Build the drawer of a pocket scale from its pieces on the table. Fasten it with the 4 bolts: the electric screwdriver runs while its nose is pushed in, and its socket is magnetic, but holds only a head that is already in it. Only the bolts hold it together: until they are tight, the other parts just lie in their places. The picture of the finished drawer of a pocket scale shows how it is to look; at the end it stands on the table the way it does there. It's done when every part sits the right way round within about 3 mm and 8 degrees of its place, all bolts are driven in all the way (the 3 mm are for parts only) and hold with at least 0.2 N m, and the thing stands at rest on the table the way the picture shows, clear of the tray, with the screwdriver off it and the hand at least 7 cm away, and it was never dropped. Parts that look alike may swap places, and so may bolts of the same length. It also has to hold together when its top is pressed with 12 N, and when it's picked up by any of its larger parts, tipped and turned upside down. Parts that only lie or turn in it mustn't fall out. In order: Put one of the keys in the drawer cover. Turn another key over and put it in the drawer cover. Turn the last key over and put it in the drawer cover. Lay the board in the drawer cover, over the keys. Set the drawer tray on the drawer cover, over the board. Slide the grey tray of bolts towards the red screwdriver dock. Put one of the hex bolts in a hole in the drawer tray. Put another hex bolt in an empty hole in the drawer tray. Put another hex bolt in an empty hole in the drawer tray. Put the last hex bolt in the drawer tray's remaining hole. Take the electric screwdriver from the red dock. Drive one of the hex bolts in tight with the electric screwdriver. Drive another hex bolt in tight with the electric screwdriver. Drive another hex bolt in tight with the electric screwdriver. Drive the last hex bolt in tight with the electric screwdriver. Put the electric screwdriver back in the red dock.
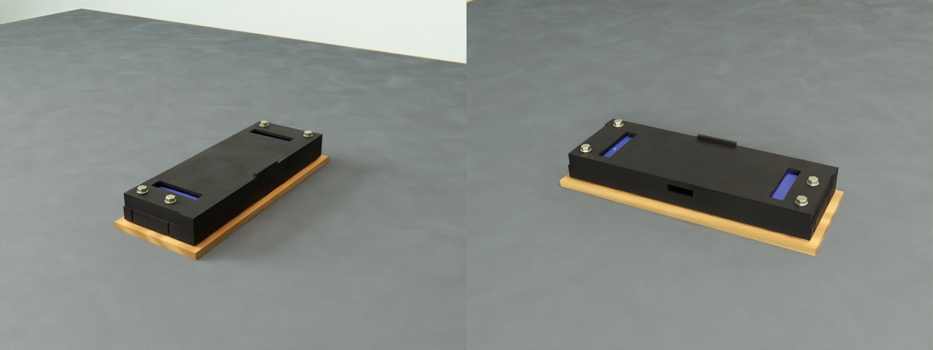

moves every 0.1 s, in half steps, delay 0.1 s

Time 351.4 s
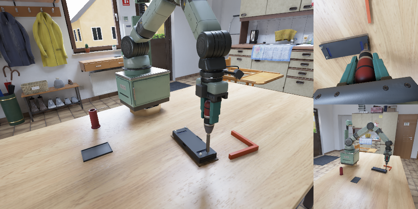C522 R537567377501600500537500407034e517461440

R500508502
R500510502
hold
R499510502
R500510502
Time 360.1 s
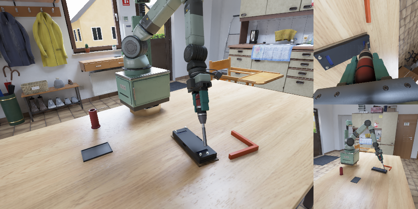C522 R536569400502585448536451421034e530451473

R476470553537500499500
R474472554539500499500
R471474552539500499500
R471478548537500499500
R470482544535498500500
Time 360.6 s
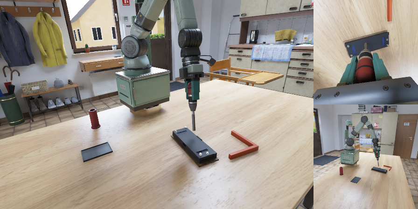C522 R529562414502598478536479409034e515439472

R474488537531496501500
R480494528523498501500
R488502517515498501500
R492508510508500500500
R497512505
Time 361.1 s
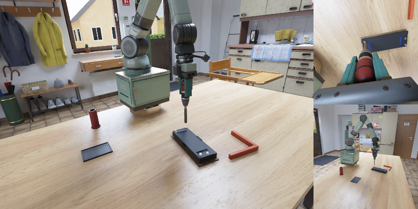C522 R524560421501600499538498407034e508436469

R499510502502500501500
R500506500
R500504500
R500502500
hold
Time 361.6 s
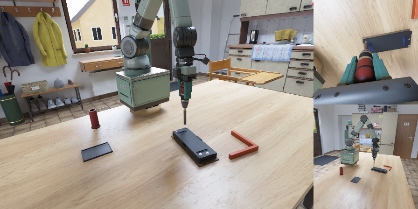C522 R523563422501600500538500407034e509437467

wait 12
R500502500
R502508500
R504510499
R504508499
R504506499
